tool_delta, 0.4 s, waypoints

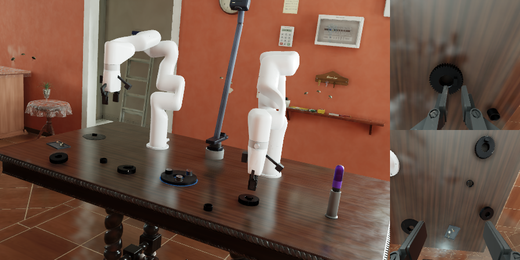R -382 359 1971, 0 100 -1, -34 -1 -94, 89. L 278 557 1521, -1 100 1, -28 0 -96, 22. Camera 649, 2 23 97, 100 -9 0

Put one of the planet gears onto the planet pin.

R500500500 L502501548500501504500
